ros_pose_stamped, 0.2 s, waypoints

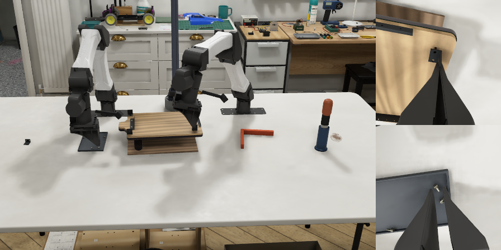R 384 -301 31, 5 0 -100, 100 7 5, 12. L 415 58 114, 2 -22 -98, 100 5 1, 0. Camera 1876 -40 835, -90 5 -44, 5 100 0
right_pose: {position: {x: 0.3838, y: -0.3008, z: 0.0309}, orientation: {x: 0.681, y: 0.732, z: 0.018, w: 0.017}}
right_gripper: {position: 0.0124}
left_pose: {position: {x: 0.4153, y: 0.0577, z: 0.1137}, orientation: {x: 0.684, y: 0.721, z: -0.071, w: 0.084}}
left_gripper: {position: 0.0004}

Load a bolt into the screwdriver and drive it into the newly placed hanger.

right_pose: {position: {x: 0.3830, y: -0.3021, z: 0.0294}, orientation: {x: 0.684, y: 0.729, z: 0.012, w: 0.017}}
left_pose: {position: {x: 0.4154, y: 0.0576, z: 0.1136}, orientation: {x: 0.684, y: 0.721, z: -0.071, w: 0.084}}
left_gripper: {position: 0.0000}
